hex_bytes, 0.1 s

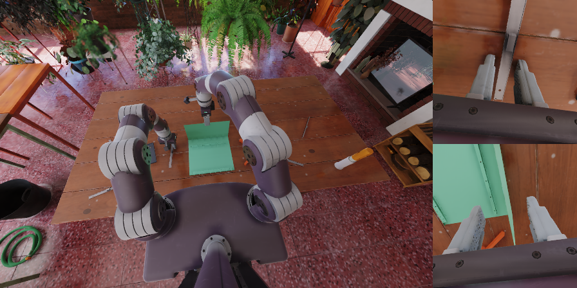R -53 631 525, 1 100 0, -12 0 99, 60. L -289 822 451, 0 100 0, -100 0 -5, 30. Base. Camera 1595, 0 87 50, 100 0 0

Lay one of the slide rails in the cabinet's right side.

8008008008008008005C98027FB803800800800E55800800800
